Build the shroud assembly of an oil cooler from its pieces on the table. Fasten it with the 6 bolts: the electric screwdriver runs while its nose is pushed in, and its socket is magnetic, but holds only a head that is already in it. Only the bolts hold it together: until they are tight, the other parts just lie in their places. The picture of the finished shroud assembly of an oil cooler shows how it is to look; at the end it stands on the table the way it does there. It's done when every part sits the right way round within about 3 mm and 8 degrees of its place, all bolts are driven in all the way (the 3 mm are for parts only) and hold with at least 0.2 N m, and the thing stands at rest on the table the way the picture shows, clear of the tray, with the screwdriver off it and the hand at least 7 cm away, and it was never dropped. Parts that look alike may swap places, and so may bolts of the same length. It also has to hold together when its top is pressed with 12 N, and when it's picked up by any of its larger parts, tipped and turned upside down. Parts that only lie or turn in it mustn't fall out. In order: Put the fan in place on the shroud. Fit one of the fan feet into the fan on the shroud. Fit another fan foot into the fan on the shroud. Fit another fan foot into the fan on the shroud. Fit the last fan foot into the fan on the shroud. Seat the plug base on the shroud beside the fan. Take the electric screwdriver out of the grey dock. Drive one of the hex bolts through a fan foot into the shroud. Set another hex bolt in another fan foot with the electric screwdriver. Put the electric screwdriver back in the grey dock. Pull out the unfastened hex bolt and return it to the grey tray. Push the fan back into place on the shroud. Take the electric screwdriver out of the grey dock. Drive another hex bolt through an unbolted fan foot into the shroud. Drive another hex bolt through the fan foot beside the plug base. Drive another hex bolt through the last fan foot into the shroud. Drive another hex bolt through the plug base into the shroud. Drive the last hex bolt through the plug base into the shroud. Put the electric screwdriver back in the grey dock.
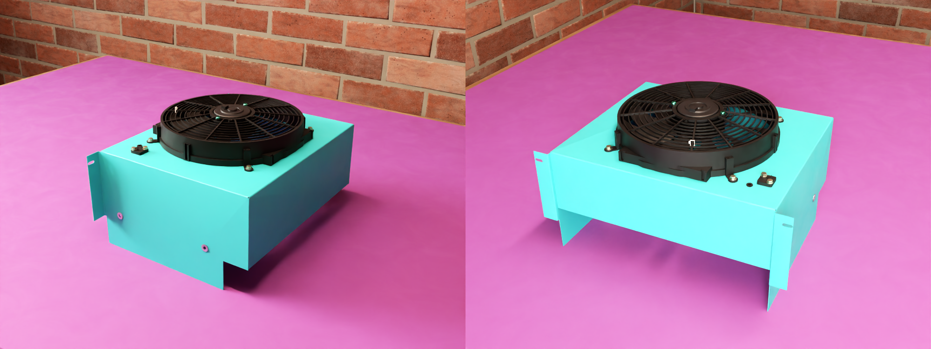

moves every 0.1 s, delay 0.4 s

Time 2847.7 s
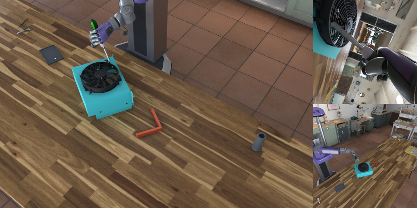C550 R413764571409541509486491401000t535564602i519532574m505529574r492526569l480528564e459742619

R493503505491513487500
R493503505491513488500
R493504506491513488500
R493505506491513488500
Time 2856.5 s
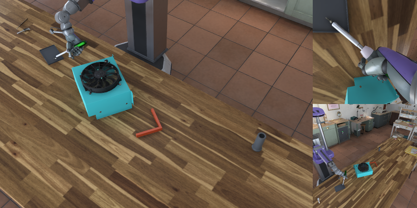C550 R382819599509543410539581543000t535564602i519532574m505529574r492526568l481529564e384767652

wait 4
Rl502501492
R499500500
R497504497500503500500
R496506496500504500500
R497506498500503500500
R497503500
R497501501
R495499502
R493499502
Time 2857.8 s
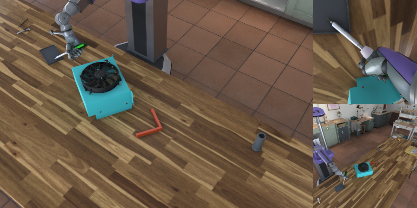C550 R380821598506542410541582541000t535564602i519532574m505529574r492526568l481529564e383769651

R491498502
R490498502
R489499502
R490499501
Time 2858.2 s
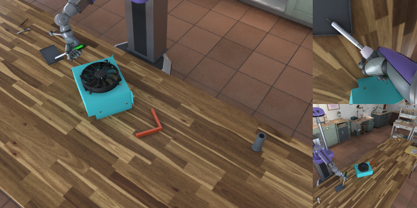C550 R378822598505542410541582541000t535564602i519532574m505529574r492526568l481529564e382769651

R490499502
R489498502
R489499502
R489499502l502500491
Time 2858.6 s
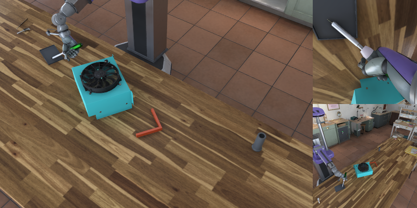C550 R374822598505542409541582541000t535564602i519532574m505529574r492526568l481529564e378769651

R489499502
R489498502
R490498501500501500500
R492499498500504500500
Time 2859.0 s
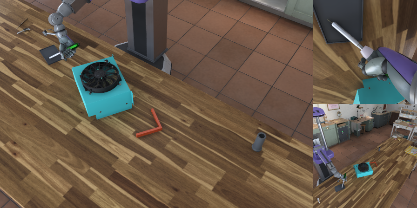C550 R369822599505542410541582541000t535564602i519532574m505529574r492526568l481528564e374770651

R493499494501508500500
R491499489501514500500l502501492
R489498486500517500500
R487498486500517501500
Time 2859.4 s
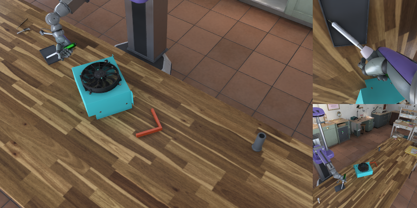C550 R365822598503542409542582539000t535564602i519532574m505529574r492526568l481528564e371770651

R488498490500515501500
R491498496500510500500
R493498504500505500500
R493499508
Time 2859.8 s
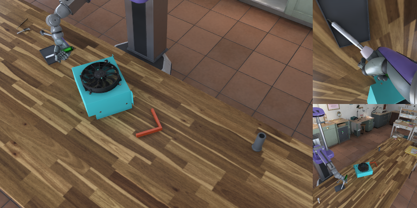C550 R360822593484542411549582530000t535564602i519532574m505529574r492526568l481528564e373770647

R494499510
R494499510
R494498510
R494498510l502502492
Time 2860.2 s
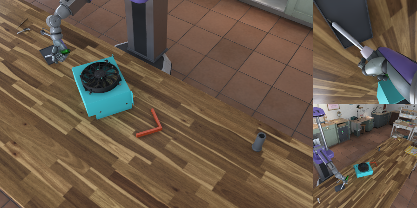C550 R356822593475542413552582525000t535564602i519532574m505529574r492526568l481528564e372770647

R494499510
R495499509
R495499509
R494498510
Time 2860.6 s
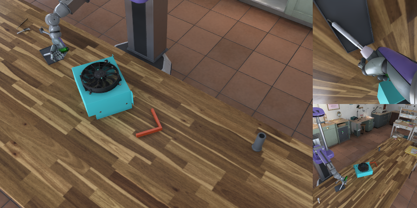C550 R354822597475542413552582524000t535564602i519532574m505529574r492526568l481528564e371770650

R494499510
R494499510
R495499510
R495498509l502501492
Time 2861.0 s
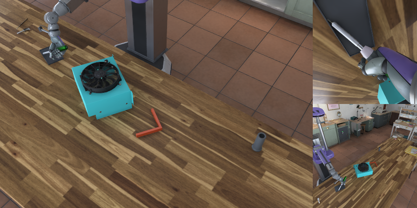C550 R351822600475542413552582525000t535564602i519532574m505529574r492526568l481529564e369770654

R497499508501499500500
R500499508501497500500
R503499509501495499500
R504498510500493499500
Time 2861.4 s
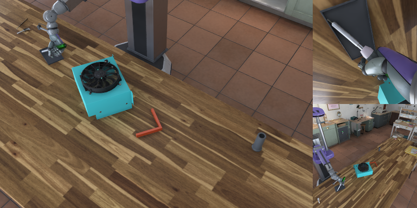C550 R349822604475542413552582525000t535564602i519532574m505529574r492526568l481529564e367770657

R504498509500493500500
R505498504
R506498501
hold
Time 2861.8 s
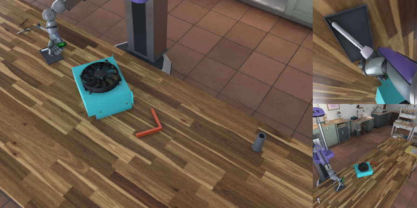C550 R350822607481542411550582528000t535564602i519532574m505529574r492526568l481529564e366770659

hold
R500499500
hold
hold
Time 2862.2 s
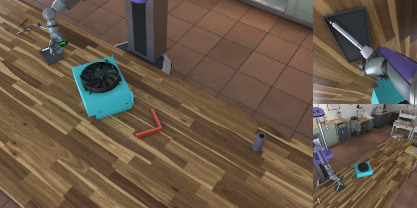C550 R352822608484542411549582530000t535564602i519532574m505529574r492526568l481529564e367769660

hold
hold
Rl502500492
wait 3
Rl502501492
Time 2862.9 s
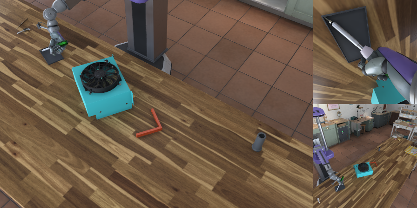C550 R352822608484542411549582530000t535564602i519532574m505529574r492526568l481529564e367769660

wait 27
Rl502502492
hold
hold
hold
hold
Rl502501492
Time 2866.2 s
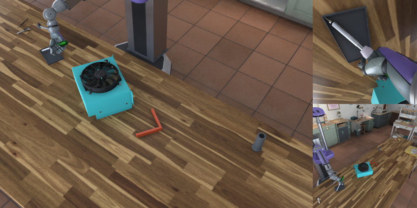C550 R352822608484542411549582530000t535564602i519532574m505529574r492526568l481529564e367769660

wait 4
R499497501498502501500
R498496501494504502500
R496494500489507504500
R495492500486509505500
R495491500485510505500l502500492
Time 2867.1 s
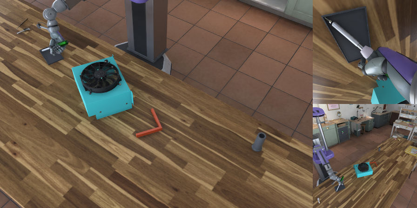C550 R352821608483541410549583528000t535564602i519532574m505529574r492526569l481529564e367769661

R495492500485510505500
R495493501487509505500
R496495502490507504500
R498496502494504503500
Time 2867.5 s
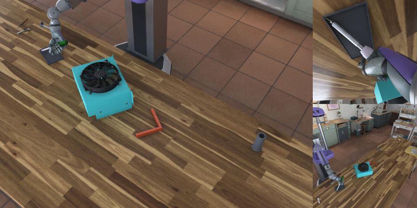C550 R349818607470522407546589507000t535564602i519532574m505529574r492526569l481529564e372773667

hold
hold
R500499501l502501492
hold
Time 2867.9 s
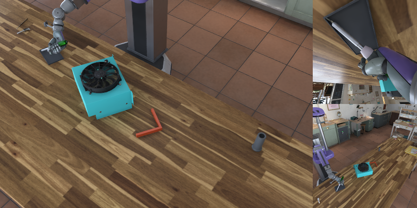C550 R347816607460507408540591489000t535564602i519532574m505529574r492526568l481528564e376776671

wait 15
R500499502500501499500
R499498502499501499500
R498498502
hold
R499499501
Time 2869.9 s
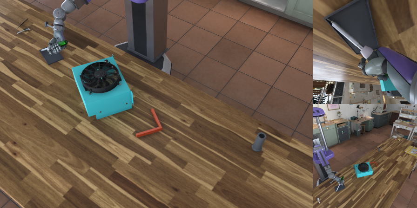C550 R347816608460506409540591488000t535564602i519532574m505529574r492526568l481528564e376777671

R499499501
hold
R500500501
R500501501
hold
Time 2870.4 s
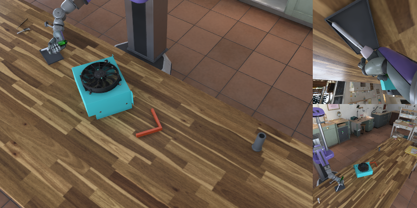C550 R347816608459505409540591487000t535564602i519532574m505529574r492526568l481528564e376777672

R500500501
R500501500501499499500
R502503500506495498500
R504505500512491496500
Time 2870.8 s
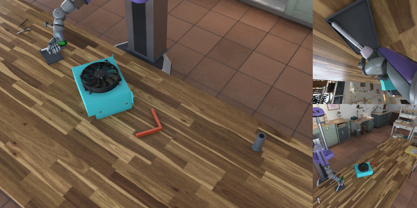C550 R346816608459505409540591487000t535564602i519532574m505529574r492526568l481528564e376777672

R504506501516490494500
R504506502517490494500
R504505503517489494500
R504505503516489494500l502501493
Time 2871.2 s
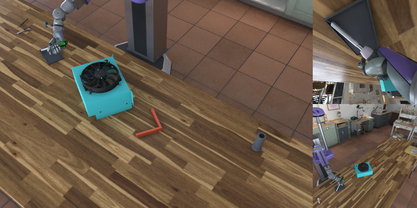C550 R347817608463511408542591494000t535564602i519532574m505529574r492526568l481528564e373776670

R505506503516490494500
R504505503515491494500
R502502501508495497500
R499499500500500500500
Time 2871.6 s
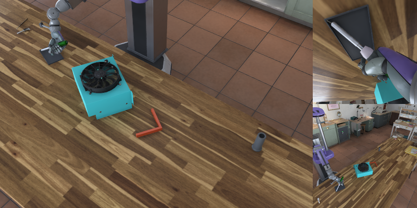C550 R350821609479534408547585521000t535564602i519532574m505529574r492526568l481528564e367771663

R498496499492505502500
R496494498488508503500
R496494499489507503500
R497494501493504502500
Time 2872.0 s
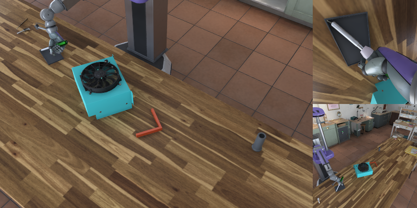C550 R351823609489549413549579538000t535564602i519532574m505529574r492526568l481528564e364769658

R499497502501499500500
R501501503508494497500
R502502503512492496500
R501501503511493496500
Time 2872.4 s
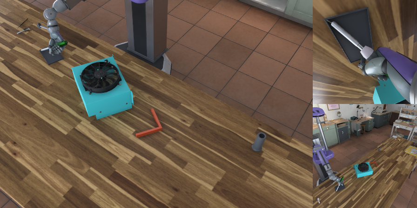C550 R350821608479535409548585522000t535564602i519532574m505529574r492526568l481528564e367771663

R499498502503498499500l502501492
R496495500495503502500
hold
R498497501498501501500
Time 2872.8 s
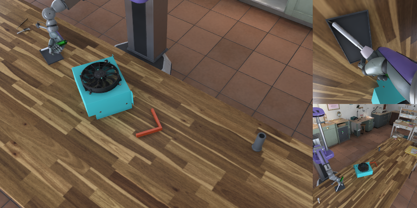C550 R350822609487545412549580534000t535564602i519532574m505529574r492526568l481528564e364768659

hold
hold
hold
hold
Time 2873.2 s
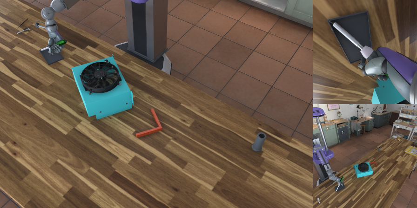C550 R350821609484542411549582530000t535564602i519532574m505529574r492526568l480528564e365769661

hold
hold
hold
hold
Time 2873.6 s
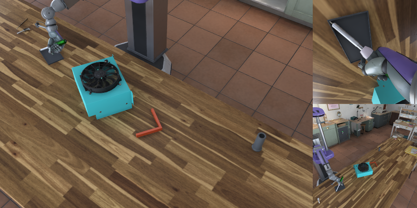C550 R349821609484542411549582530000t535564602i519532574m505529574r492526568l480528564e365769661

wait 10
R500499502502498499500
R501500502506496498500
hold
R498498501499501500500
R497496501494504502500
R497495500492505503500l502501492
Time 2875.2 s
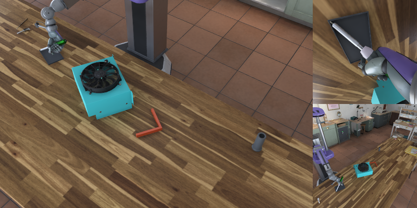C550 R350821609487545412549580534000t535564602i519532574m505529574r492526568l480528564e364768660

R498496501
R500498502501499499500
R501500502504497499500
R500500501503497499500
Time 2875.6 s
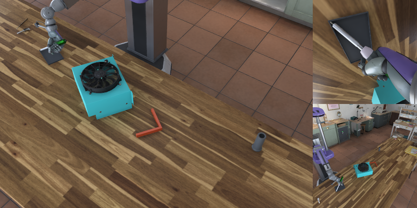C550 R349820609482540410549583527000t535564602i519532574m505529574r491526568l480528564e365769662

hold
hold
hold
hold
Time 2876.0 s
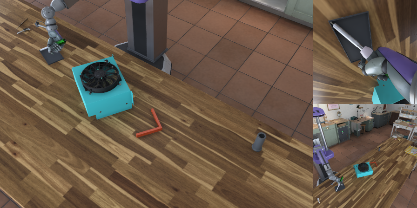C550 R349820609484542411549582530000t535564602i519532574m505529574r491526568l480528564e364768661

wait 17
R500498501
hold
R500497500
R501496500
R502495501
R502494501
R502492500
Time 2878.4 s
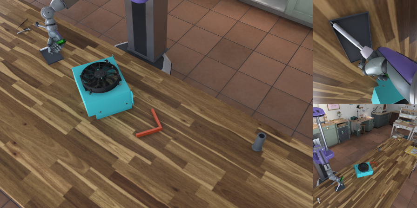C550 R349820609484542411549582530000t535564602i519532574m505529574r491526568l480528564e364768661

R502491500
hold
hold
hold
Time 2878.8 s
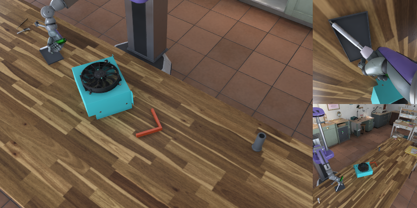C550 R350818609485542410549582530000t535564602i519532574m505529574r491526568l480528564e365766661

hold
hold
hold
hold
hold
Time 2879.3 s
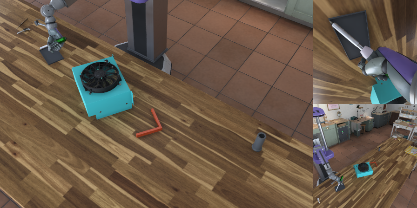C550 R350817609485542410549582530000t535564602i519532574m505529574r491526568l480528564e365765661

hold
hold
hold
hold
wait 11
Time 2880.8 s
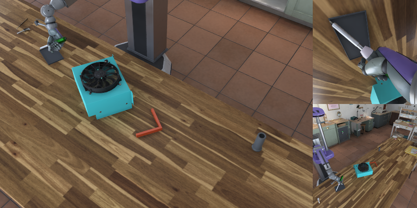C550 R350817609485542410549582530000t535564602i519532574m505529574r491526568l480528564e365765661

hold
hold
Rl502500492
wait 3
Rl502501492
hold
hold
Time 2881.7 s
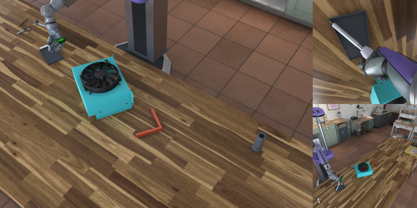C550 R350817609485542410549582530000t535564602i519532574m505529574r492526568l480528564e365765661

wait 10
Rl502501493
hold
hold
hold
hold
hold
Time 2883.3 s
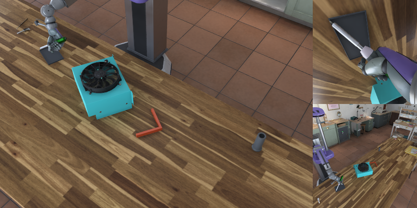C550 R350817609485542410549582530000t535564602i519532574m505529574r492526568l480528564e365765661

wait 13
Rl502502492
hold
hold
Rl502501492
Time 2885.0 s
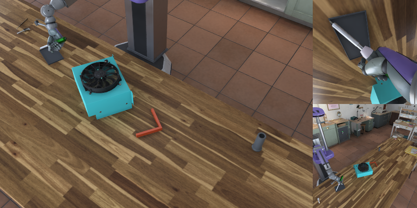C550 R350817609485542410549582530000t535564602i519532574m505529574r492526568l480528564e365765661

hold
hold
hold
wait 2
R501497500501499502500
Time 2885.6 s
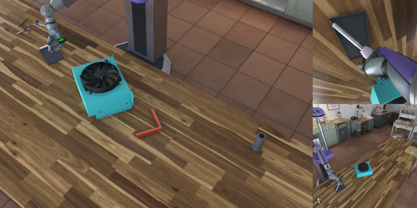C550 R350817609485542410549582530000t535564602i519532574m505529574r492526568l480529564e365765661

R501495499501497506500
R502493499501494510500l502500492
R503492498501491514500
R503491497501490516500
R503490496501490516500
R504490495502490516500
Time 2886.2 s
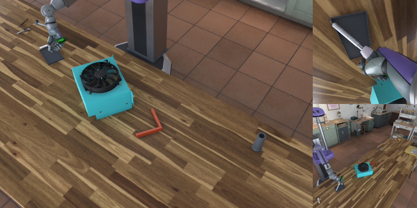C550 R350816608485541410543584532000t535564602i519532574m505529574r492526568l480529564e367764660

R505490494502490517500
R505490494501490517500
R506490494501489516500
R506490493502489516500
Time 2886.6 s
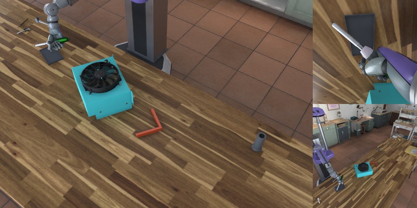C550 R352812606489540409518591537000t535564602i519532574m505529574r492526568l480528564e373761659

R507490492502490516500
R507490492501490516500
R507490492501489516500
R507490491501489516500
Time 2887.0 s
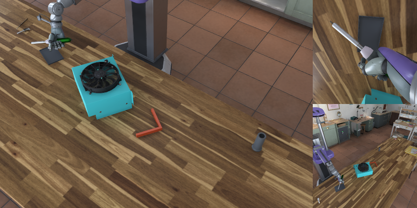C550 R354809604494539408490591540000t535564602i519532574m505529574r491526568l480528564e380759657

R508490491501489516500
R508491491502489516500
R509491491502489516500
R509490491501489516500
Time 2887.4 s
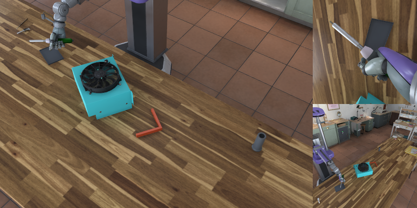C550 R357805600499540409463585538000t535564602i519532574m505529574r491526568l480528564e386757655

R509490491501489516500
R509490490501489516500
R510490490501489516500
R510490490501489516500
